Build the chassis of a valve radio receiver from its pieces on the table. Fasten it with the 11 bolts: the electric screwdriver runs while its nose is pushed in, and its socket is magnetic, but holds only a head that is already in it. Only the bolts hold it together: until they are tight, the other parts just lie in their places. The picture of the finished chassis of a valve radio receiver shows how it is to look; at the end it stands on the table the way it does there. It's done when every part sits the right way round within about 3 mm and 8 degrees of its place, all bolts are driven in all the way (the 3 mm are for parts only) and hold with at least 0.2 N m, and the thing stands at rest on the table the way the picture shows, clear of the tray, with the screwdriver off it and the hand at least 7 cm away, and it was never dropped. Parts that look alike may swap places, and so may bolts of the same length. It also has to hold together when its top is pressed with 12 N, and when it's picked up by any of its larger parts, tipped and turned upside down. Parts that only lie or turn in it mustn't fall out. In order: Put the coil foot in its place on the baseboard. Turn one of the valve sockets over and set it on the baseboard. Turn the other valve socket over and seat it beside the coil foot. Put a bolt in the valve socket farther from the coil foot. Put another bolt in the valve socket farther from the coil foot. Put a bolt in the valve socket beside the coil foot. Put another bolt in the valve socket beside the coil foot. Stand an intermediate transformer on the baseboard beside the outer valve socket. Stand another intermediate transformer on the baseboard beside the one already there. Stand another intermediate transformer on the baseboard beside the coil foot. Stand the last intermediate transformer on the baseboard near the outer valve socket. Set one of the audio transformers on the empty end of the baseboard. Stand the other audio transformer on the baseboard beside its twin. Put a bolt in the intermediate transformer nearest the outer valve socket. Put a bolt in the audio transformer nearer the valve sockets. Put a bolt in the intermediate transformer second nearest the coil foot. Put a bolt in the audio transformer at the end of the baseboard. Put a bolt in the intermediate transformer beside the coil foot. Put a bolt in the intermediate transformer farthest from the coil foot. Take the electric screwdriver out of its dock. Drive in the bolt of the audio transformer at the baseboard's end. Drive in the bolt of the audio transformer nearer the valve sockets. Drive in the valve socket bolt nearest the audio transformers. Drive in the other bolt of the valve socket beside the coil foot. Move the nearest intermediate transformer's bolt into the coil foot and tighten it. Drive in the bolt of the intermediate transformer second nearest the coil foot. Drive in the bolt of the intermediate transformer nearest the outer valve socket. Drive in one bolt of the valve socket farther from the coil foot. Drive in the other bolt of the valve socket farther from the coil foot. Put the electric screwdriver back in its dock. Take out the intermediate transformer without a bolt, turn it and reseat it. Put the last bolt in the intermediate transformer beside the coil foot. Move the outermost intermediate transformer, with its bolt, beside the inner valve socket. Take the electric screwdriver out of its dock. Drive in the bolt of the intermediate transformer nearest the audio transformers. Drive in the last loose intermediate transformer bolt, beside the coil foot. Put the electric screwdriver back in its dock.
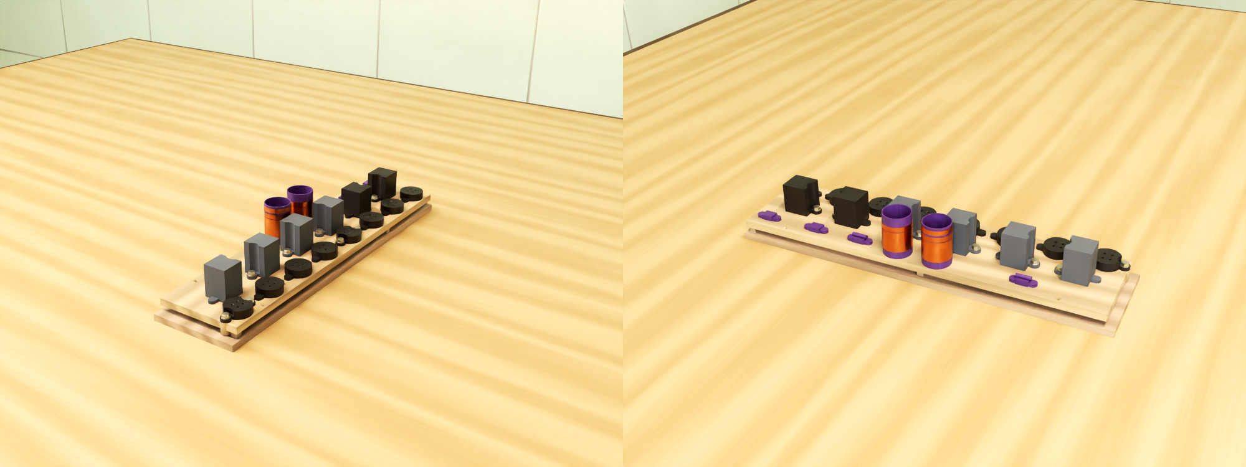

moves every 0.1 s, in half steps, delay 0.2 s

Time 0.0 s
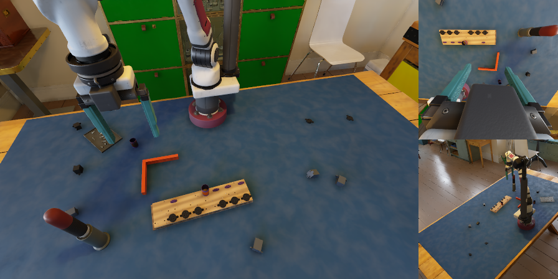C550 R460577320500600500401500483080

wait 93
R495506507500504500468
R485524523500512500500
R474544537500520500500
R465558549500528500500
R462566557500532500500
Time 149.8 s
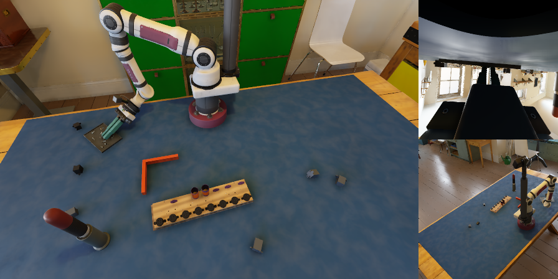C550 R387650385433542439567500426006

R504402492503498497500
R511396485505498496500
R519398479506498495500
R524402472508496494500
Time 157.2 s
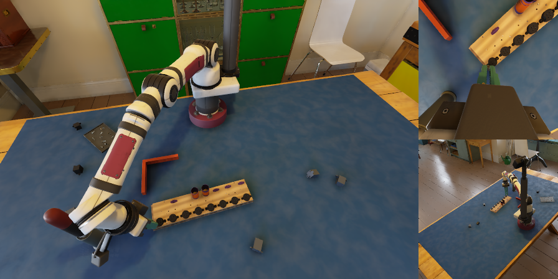C550 R456646297513597520586499449006

R500498500
hold
R500502500
R500506500
R500506500
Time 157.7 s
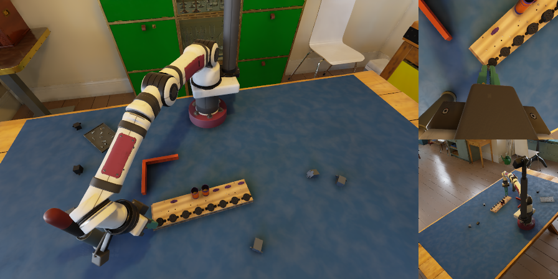C550 R456646297513597520586499449006

hold
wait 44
R500500500500500500514
R500500500500500500504
hold
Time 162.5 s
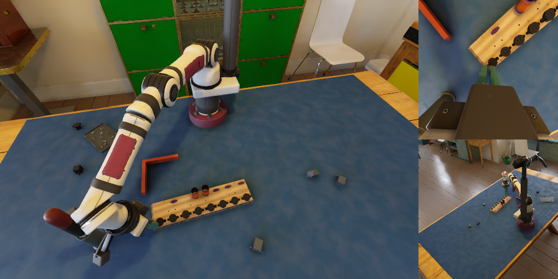C550 R456647297513597520586499449006

hold
hold
R498486501
R497466503500498500500
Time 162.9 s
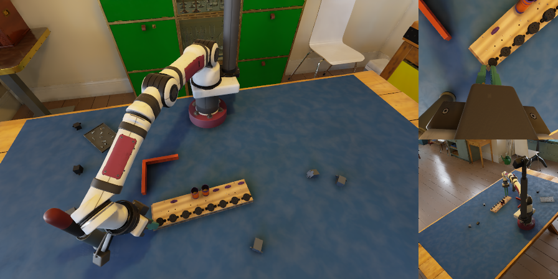C550 R456647297513597520586499449010

R483460517499488498500
R465468536499476498504
R454480548497468497500
R453488549497464497500
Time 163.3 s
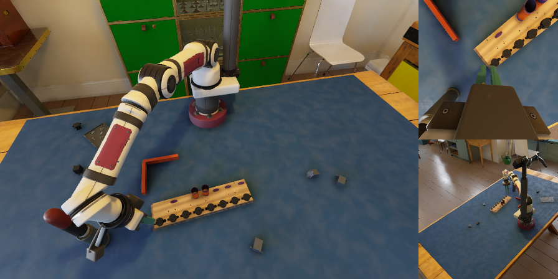C550 R453641299512597520589498455010

R452492552497464497500
R452494552497464497497
R454496551499464498500
R455498553499462498500
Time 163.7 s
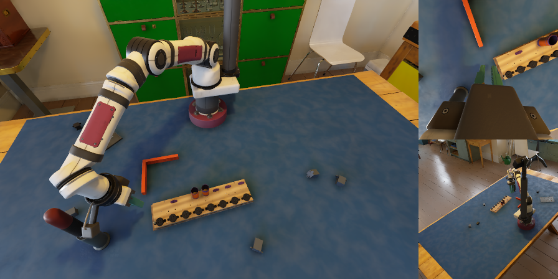C550 R443638310509598520598495479014

R456498554499462498500
R458498553497464497500
R460500552499464496500
R458500550500464497500
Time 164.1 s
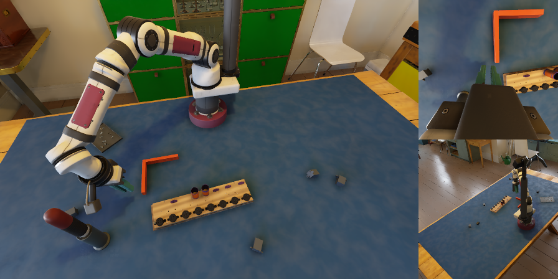C550 R434638321505598520600493507011

R460498549499464498500
R463500546497464497500
R466500546497462497500
R464500548499462498500
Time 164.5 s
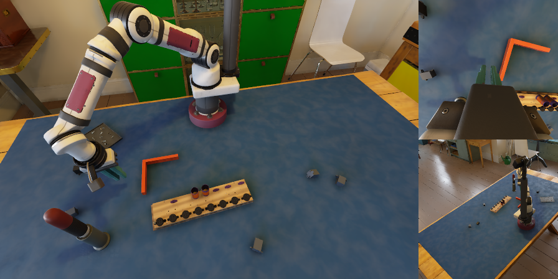C550 R425637332502598518594492533011

R464500548499464498500
R467500548497466497500
R470502548497464497500
R470502548499464498500
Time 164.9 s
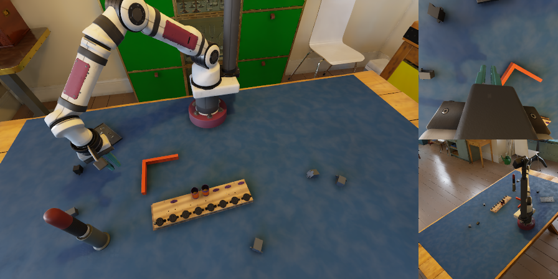C550 R416638343499599516579491561011

R467502545499464498500
R466502544497464497500
R466502544497464497500
R467502545499464498500
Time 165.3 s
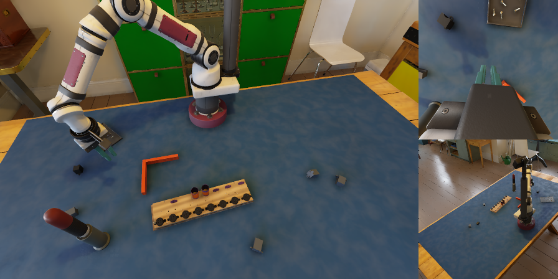C550 R409638353498599513559491580011

R467502545499464498500
R466504546497464497500
R467506548497464497500
R469506547499464498500
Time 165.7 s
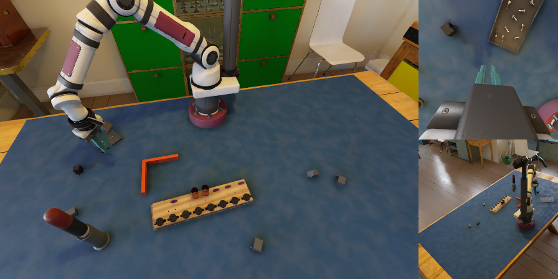C550 R402639363497599510535492593011

R470504545499464498500
R469504547497464497500
R467506545497464497500
R466508544499464498500
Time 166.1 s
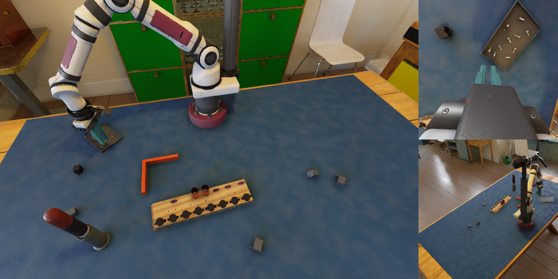C550 R396640372497600507512494599011

R466508546499464498500
R467508551497464497500
R468510552497464497500
R468510550499464498500
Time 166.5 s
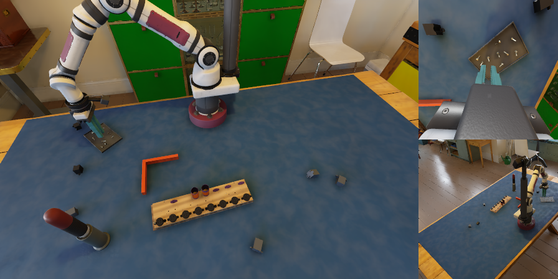C550 R389641382498600504485496599011

R468512550499464498500
R467514551499466498500
R473520543497472500500
R481524531497480500500
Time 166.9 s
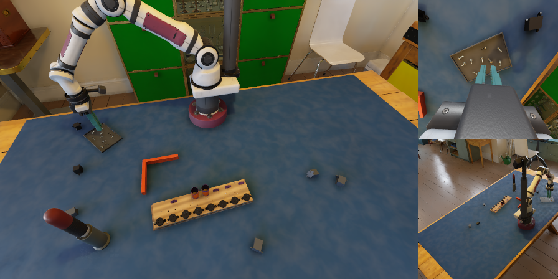C550 R383644393500600501459499591011

R490520516500488500500
R495510507
hold
R500500500
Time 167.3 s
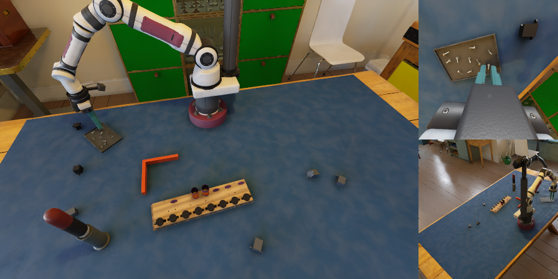C550 R379648398500600499447501585011

hold
hold
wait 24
R500506500500496500500
R500510500500492500500
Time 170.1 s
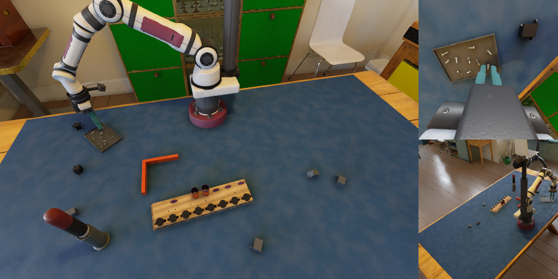C550 R379648398500600500447500585011

R500512500500492500500
R502512499
R500512500
R501510502
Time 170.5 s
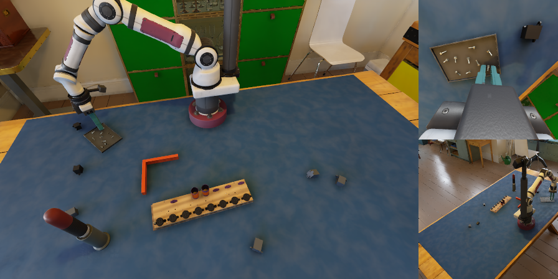C550 R379650398500600500443500582011

R501506502
hold
hold
R500500500500500500489
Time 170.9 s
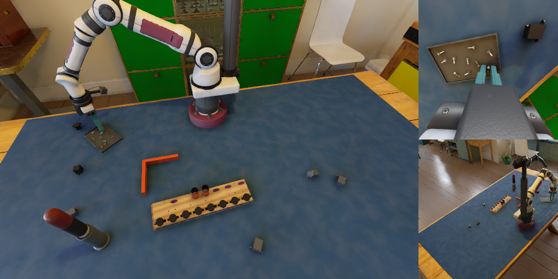C550 R379652399500600500443500582011

hold
hold
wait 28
R501488494
R504466489
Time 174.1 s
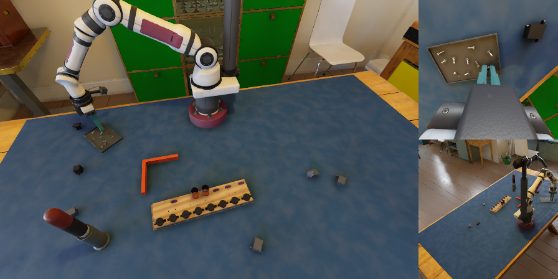C550 R379652399500600500443500582006

R516460466500504500500
R531470433500506500500
R545482416499508498500
R552488413499508498500
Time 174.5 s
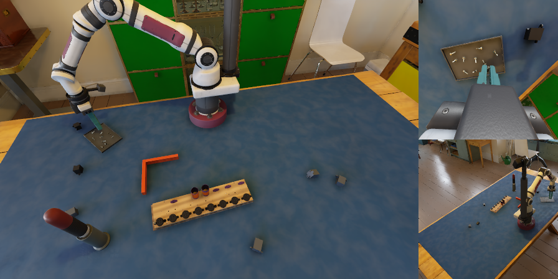C550 R382646393499600500445500583006

R557492412499508498500
R561492411499510498500
R568494416499510498500
R574496421499508498500
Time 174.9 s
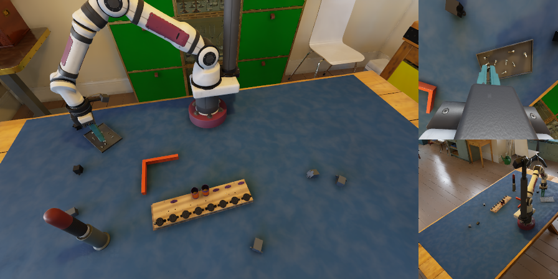C550 R395643372499600501451499587006

R581498425497510497500
R584498429497510497500
R586500434497510497500
R588500440499510498500
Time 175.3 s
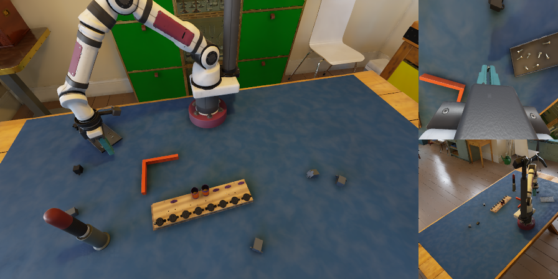C550 R409642357499600500457499590006

R592504445499510498500
R593506449499510498500
R595508455497510497500
R598506461499510496500
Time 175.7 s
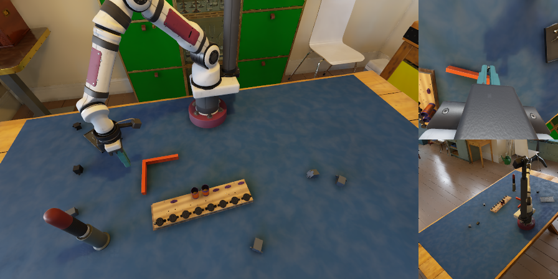C550 R430643343499600500464499593006

R603506467500510497500
R606506475499510498500
R607508482497510497500
R608510486499512496500
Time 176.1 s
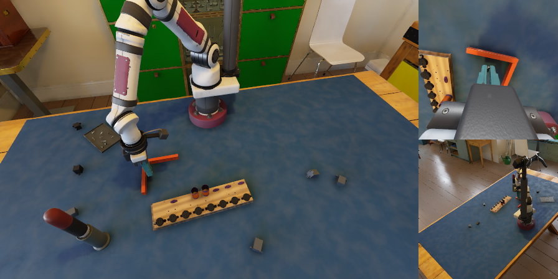C550 R452644336498600500471499596006

R605514492500512497500
R598516497500510497500
R581520501499508496500
R558526504499506496500
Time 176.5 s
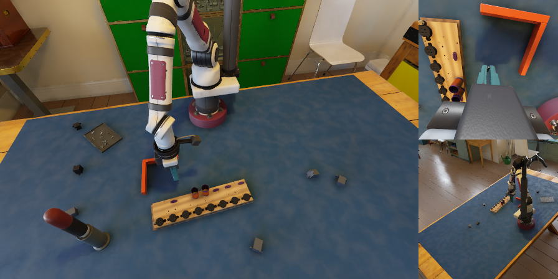C550 R471646334498600500478500598006

R534526503500504497500
R513522503
R503514500
R500506500
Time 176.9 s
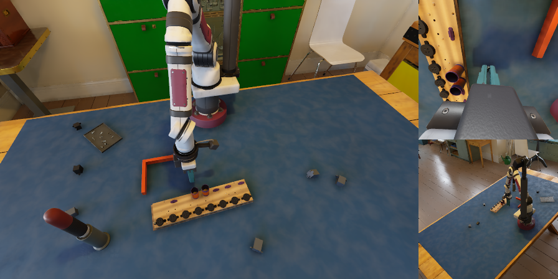C550 R482651335500600500482500598006

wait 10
R500500500500500500515
R500500500500500500506
hold
hold
